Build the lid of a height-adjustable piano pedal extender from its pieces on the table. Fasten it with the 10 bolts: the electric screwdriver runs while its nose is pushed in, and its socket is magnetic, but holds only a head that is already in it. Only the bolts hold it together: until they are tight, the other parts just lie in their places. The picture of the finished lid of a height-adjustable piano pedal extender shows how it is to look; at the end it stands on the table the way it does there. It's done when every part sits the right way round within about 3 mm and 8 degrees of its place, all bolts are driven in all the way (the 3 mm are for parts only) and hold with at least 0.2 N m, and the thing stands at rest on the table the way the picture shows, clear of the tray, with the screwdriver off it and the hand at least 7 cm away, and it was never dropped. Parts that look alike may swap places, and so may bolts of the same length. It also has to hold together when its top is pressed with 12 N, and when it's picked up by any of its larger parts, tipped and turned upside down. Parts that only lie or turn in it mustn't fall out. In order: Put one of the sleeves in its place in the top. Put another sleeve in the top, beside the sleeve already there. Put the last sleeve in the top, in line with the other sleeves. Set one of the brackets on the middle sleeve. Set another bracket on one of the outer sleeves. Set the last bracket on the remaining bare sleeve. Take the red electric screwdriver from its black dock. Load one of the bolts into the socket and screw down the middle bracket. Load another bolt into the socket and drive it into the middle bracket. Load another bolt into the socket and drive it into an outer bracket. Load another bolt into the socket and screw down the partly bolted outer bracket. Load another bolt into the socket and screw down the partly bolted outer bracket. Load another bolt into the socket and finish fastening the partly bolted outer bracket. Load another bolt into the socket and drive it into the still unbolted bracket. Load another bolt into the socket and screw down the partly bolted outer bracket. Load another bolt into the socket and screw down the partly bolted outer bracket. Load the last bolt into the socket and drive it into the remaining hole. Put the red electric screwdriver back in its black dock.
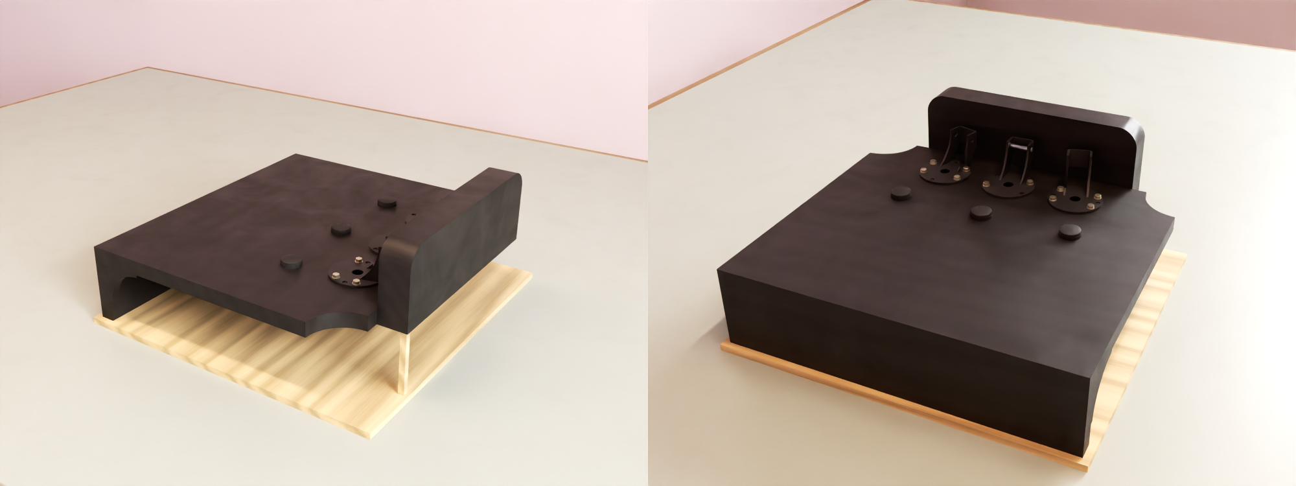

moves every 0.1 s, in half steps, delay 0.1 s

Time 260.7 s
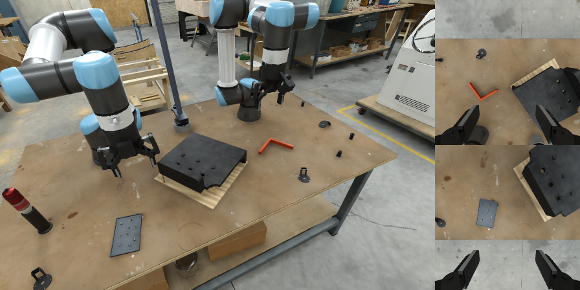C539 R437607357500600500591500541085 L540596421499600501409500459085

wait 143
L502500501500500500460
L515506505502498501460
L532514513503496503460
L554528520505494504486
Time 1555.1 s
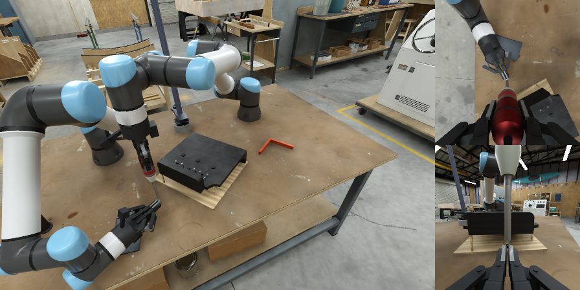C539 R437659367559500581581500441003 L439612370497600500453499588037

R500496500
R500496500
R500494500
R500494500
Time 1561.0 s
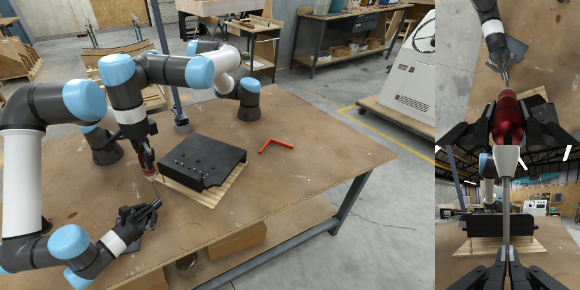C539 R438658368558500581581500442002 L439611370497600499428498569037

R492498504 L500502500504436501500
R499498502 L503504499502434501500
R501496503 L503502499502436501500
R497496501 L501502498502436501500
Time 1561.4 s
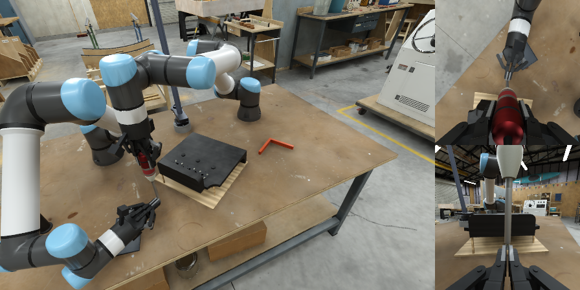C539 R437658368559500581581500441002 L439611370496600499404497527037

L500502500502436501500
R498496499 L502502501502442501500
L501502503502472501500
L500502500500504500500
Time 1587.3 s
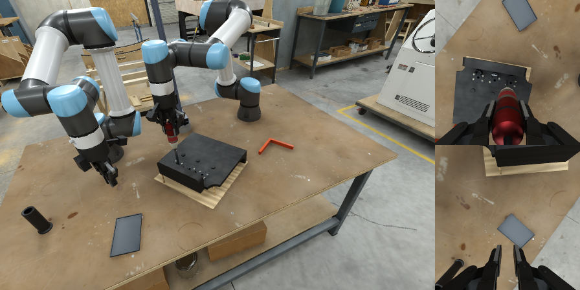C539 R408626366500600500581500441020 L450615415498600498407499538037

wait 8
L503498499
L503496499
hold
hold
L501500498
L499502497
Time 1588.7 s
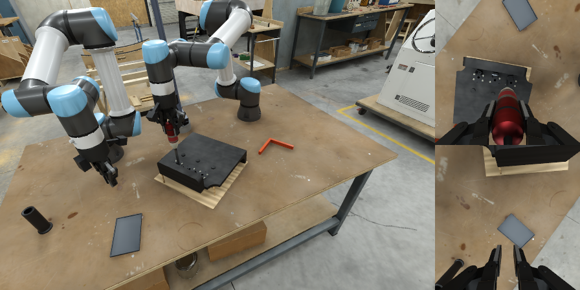C539 R408626366500600500581500441020 L450615415498600499407499538037

hold
hold
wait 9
L500500500
L500504500
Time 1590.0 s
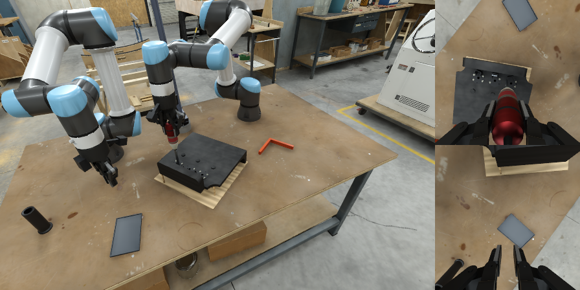C539 R408626366500600500581500441020 L450615415498600499407499538037

L500506500
L500506500
L500506500
L500508500
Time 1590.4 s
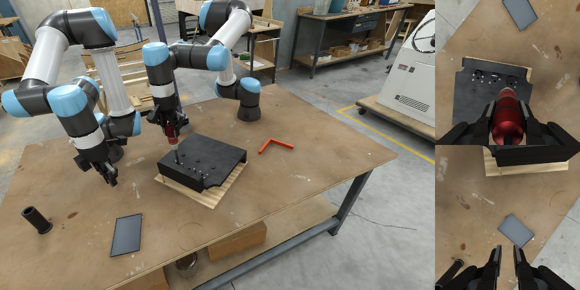C539 R408626366500600500581500441020 L450616415498600499407499538037

L502508501
hold
hold
L501506503
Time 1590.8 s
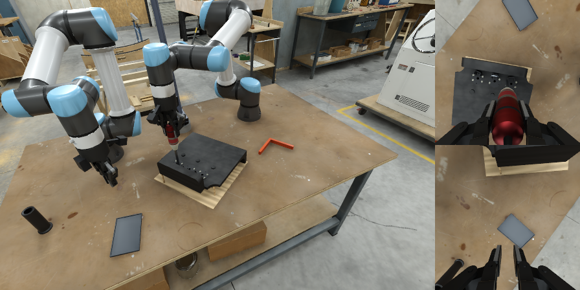C539 R408626366500600500581500441020 L450616415498600498407499538037

L499506502
L497506501
L496506499
hold
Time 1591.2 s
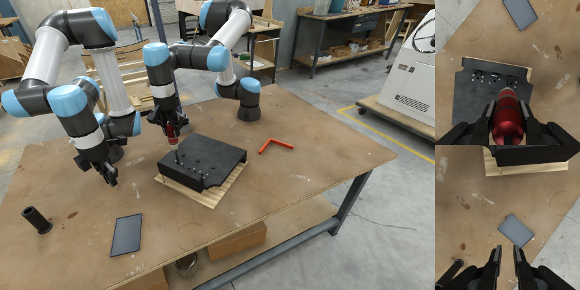C539 R408626366500600500581500441020 L450617415499600498407499538037

L499506497
L501506498
L503506499
hold
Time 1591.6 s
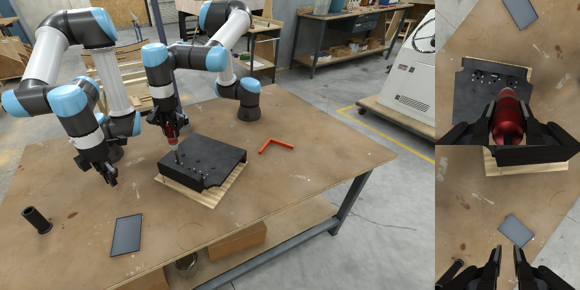C539 R408626366500600500581500441020 L450617415499600499407499538037

L502506501
L499506502
hold
hold
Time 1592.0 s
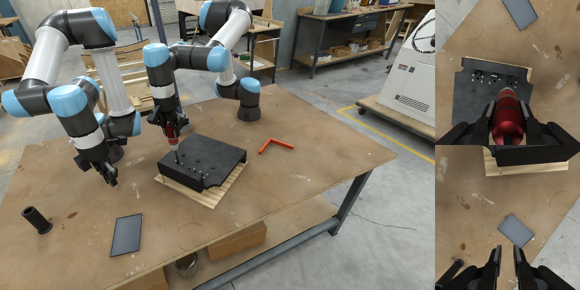C539 R408626366500600500581500441020 L450617415498600499407499538037

hold
hold
hold
hold
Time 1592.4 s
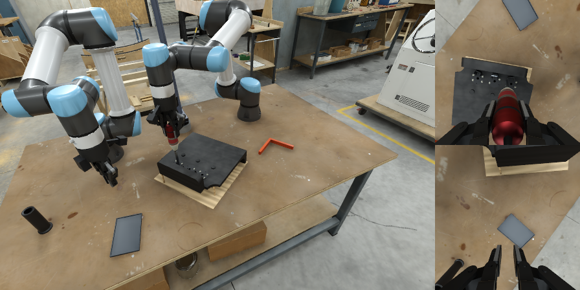C539 R408626366500600500581500441020 L450617415499600499407499538037

hold
hold
hold
hold
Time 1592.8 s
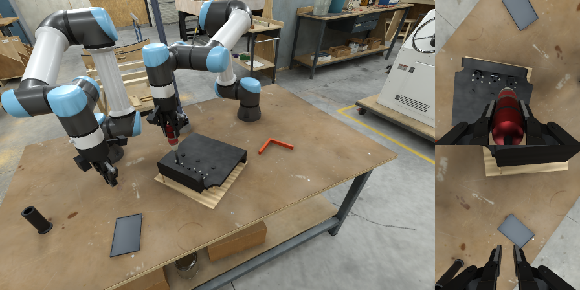C539 R408626366500600500581500441020 L450617415499600499407499538037

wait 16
L502508501
hold
L500508500
hold
L500510500
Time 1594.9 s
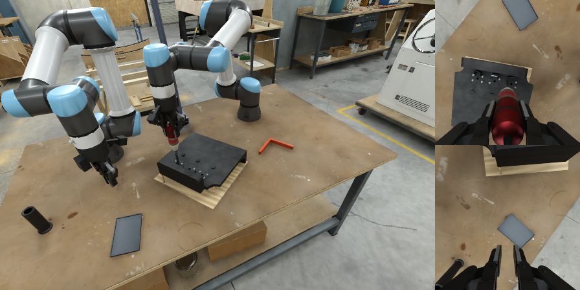C539 R408626366500600500581500441020 L450617415498600499407499538037

hold
hold
L499508502
L499510502
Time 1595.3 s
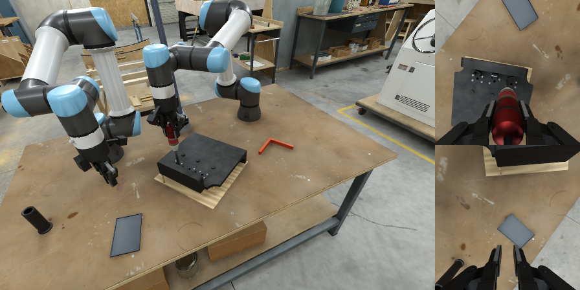C539 R408626366500600500581500441020 L450617415498600499407499538037

hold
hold
hold
hold
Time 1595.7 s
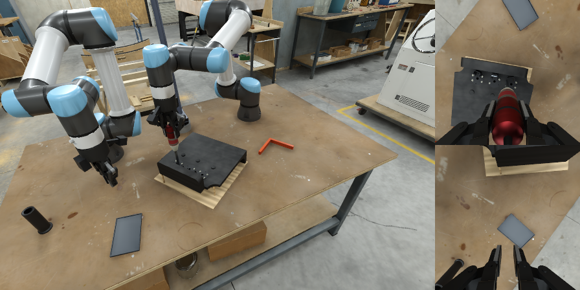C539 R408626366500600500581500441020 L450618415499600498407499538037

hold
hold
hold
hold
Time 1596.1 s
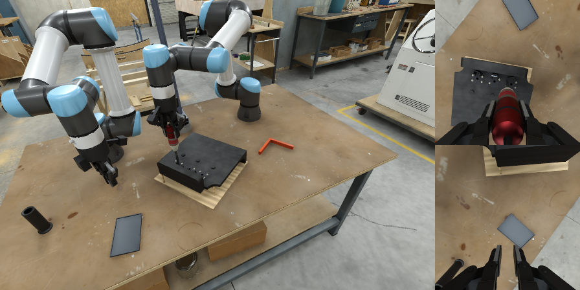C539 R408626366500600500581500441020 L450618415499600498407499538037

hold
hold
hold
hold
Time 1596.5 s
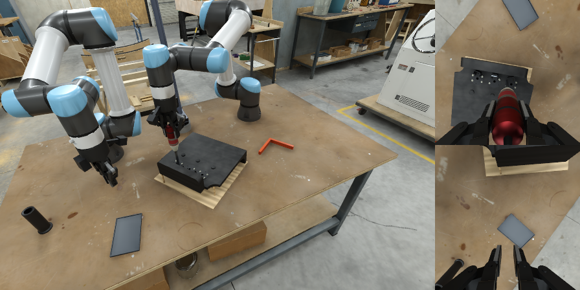C539 R408626366500600500581500441020 L450618415499600498407499538037

hold
hold
hold
hold
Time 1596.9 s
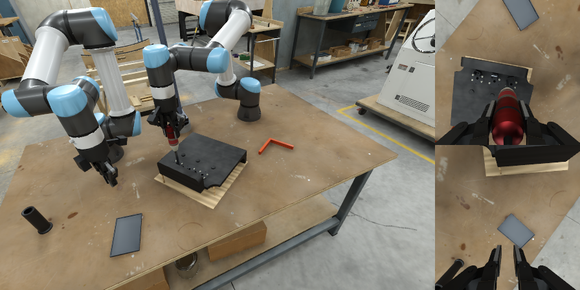C539 R408626366500600500581500441020 L450618415499600498407499537037

hold
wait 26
L500506500
L500500500
L500492500
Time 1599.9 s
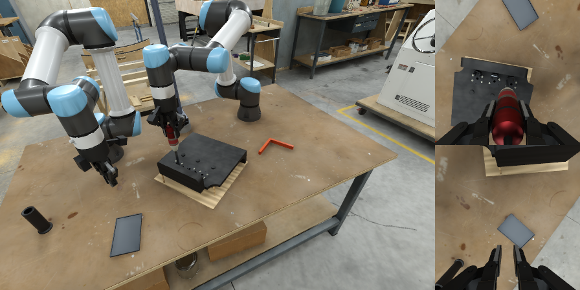C539 R408626366500600500581500441020 L450617415499600498407499538037

L499488502
L499484502
hold
hold
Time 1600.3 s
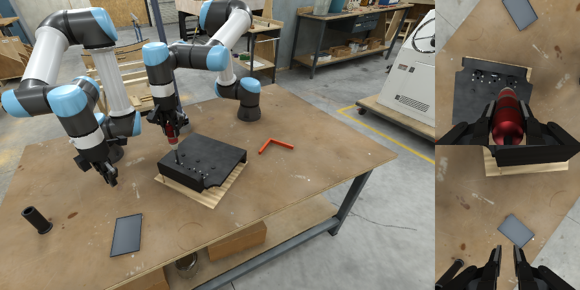C539 R408626366500600500581500441020 L450615415498600498407499538037

hold
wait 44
L500492500
L500482500
L500470500
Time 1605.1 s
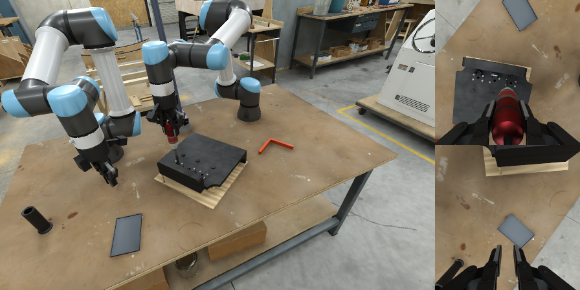C539 R408626366500600500581500441020 L450614415498600499407499538037

L498462499
L498460499
L498466499
L498476499
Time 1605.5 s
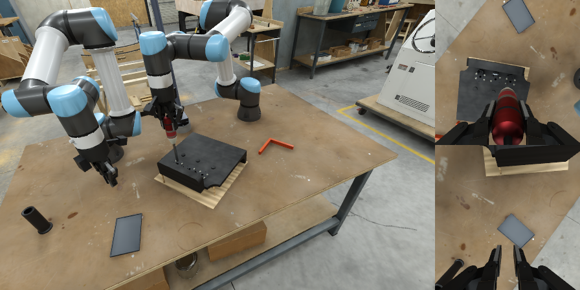C539 R408626366500600500581500441020 L450607415498600498407499538037

L500488500
hold
hold
hold
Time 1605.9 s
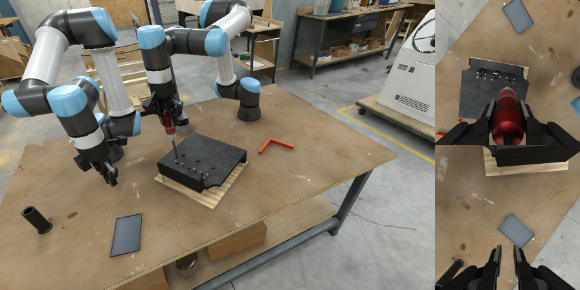C539 R408626366500600500581500441020 L450605415498600499407499538037

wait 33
L498496499
R503496505505498497500 L491480497
R504492512513498494500 L480460498
R509486518520496490500 L463436498503500499500
R513480523526496485500 L446424497503498499500
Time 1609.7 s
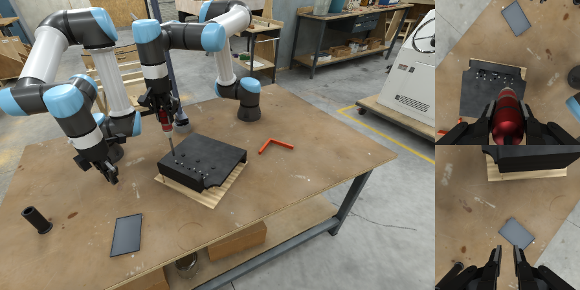C539 R409625369504600508582501443020 L445597414499600499407499538037

R514476528531496483500 L435440500503498499500
R513476530533496482540 L431468498503498499500
R513478530535496482540 L444494498503498499500
R514478528535494482532 L465508499503498499500
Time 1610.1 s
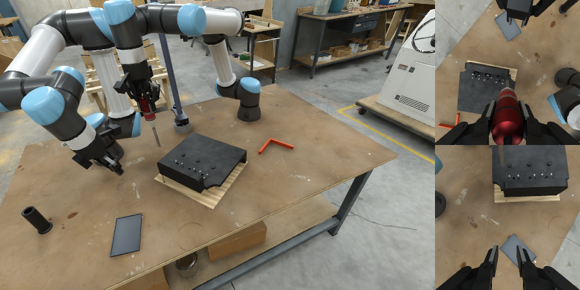C539 R412620375516594531584503446061 L432589414501600501407500536037

R515476526535494482500 L481508500
R515476524535496482500
R517476526535496482500
R516476528536496480500 L500498500
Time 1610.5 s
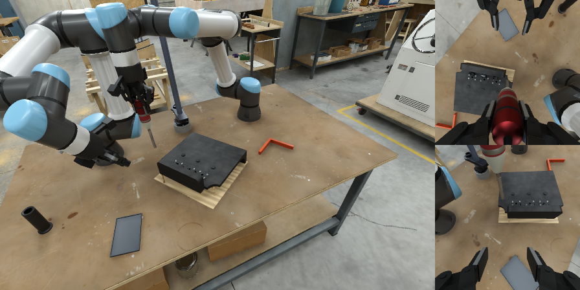C539 R415614381526581553586505450063 L429590414501600501407500536037

R513476530536496480500
R512478527535494482500
R513476530535494482500
R515476530535494482500
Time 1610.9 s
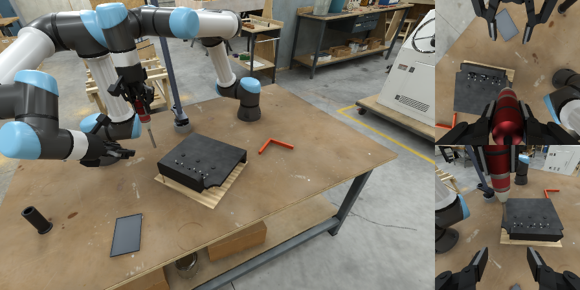C539 R418609387533561572589505455063 L429590414501600501407500536037

R514476528535496482500
R512476527535496482500
R510476527535494482500
R510476527535494482500
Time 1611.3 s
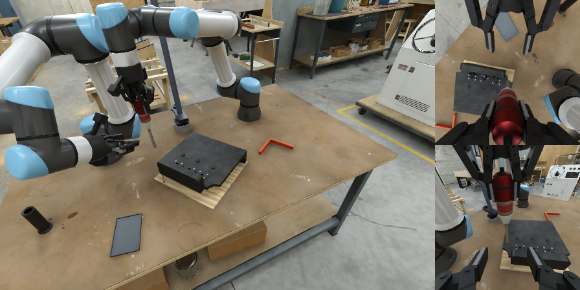C539 R421604394537538585591504459063 L429590414501600501407500536037

R512476527535494482500
R515476524535496482500
R514478521531496483500
R509482518526496485500
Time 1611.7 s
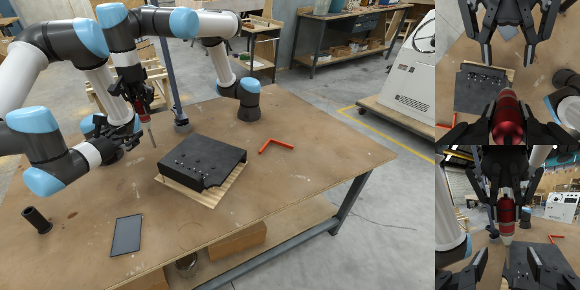C539 R424599399537512592593501463063 L429590414501600501407500536037

R506486513520498490500
R504492508515498494500
R503496505
hold
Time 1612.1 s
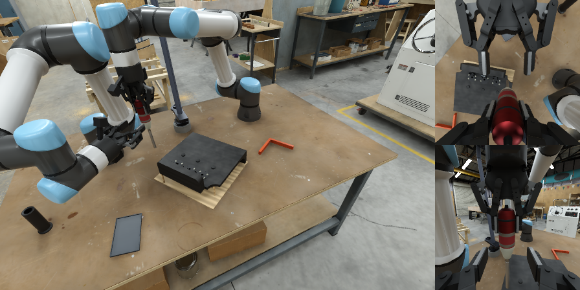C539 R425597401536500593593501464063 L429590414501600501407500536037

hold
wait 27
R501500509
R505502523501500498500
R511502537
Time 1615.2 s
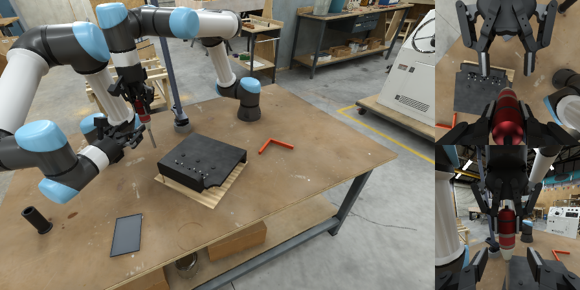C539 R425597402536500593593500464063 L429590414500600501407500536037

R514500547501500498500
R515498545
R511500531
R508500520
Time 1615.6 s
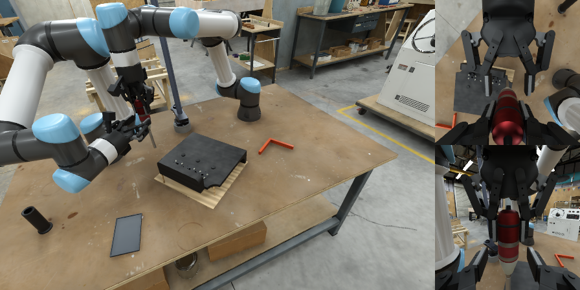C539 R428597412535499594594499465063 L429590414500600501407500536037

R506500513
R507500511
R504500512
R503498509
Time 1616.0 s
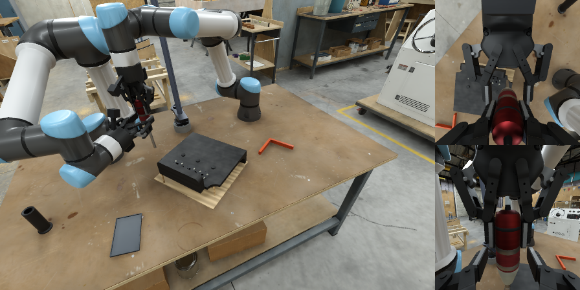C539 R429597415535499594594499465063 L429590414500600501407500536037

hold
hold
R500500500500500500460
R500500500500500500460
